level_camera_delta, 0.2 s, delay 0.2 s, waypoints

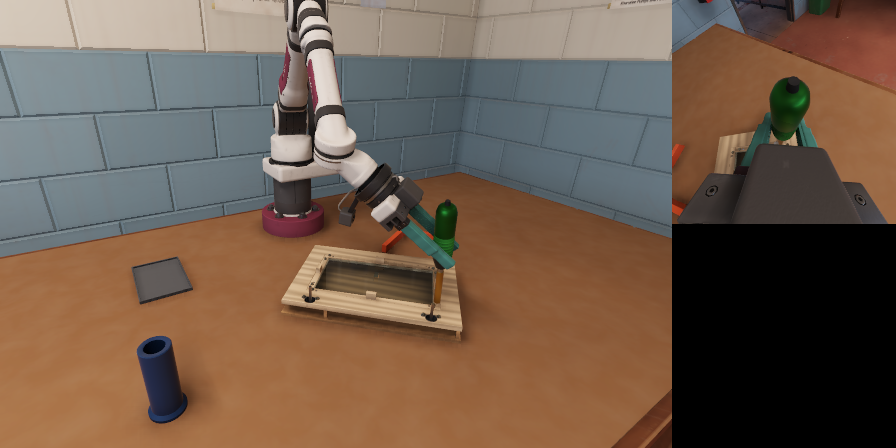R 182 277 521, 75 65 -14, -37 24 -90, 31. Camera 426, 1 40 91, 100 -2 0

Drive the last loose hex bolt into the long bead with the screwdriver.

R497504489508500497469
